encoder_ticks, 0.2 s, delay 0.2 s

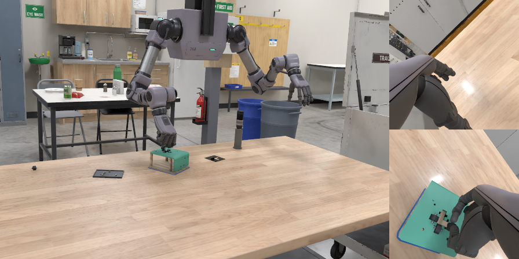R joints -1 24 104 28 -80 -15, 430 -381 95, -22 -13 -97, 91 33 -25, 0, tips 15 36 108, 22 55 110, 5 44 68, -11 41 61, -27 39 55. L joints 1 34 131 32 -88 13, 447 342 271, 0 0 -100, -98 17 0, 96, tips 15 12 123, 26 -105 124, 5 -106 125, -16 -106 122, -40 -102 103. Torso joints 527. Base. Camera 1881 -1094 560, -84 50 -23, 50 87 6
2042,2316,3234,2362,1138,1876,0,15,36,108,22,55,110,5,44,68,-11,41,61,-27,39,55,2057,2435,3539,2416,1048,2200,96,15,12,123,26,-105,124,5,-106,125,-16,-106,122,-40,-102,103,527,0,0,2048

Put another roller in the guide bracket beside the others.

2058,2289,3224,2331,1121,1881,0,15,38,108,22,52,108,5,44,68,-11,41,62,-27,38,56,2056,2437,3539,2419,1050,2201,96,15,12,123,26,-105,124,5,-106,125,-16,-106,122,-40,-102,103,527,0,0,2048
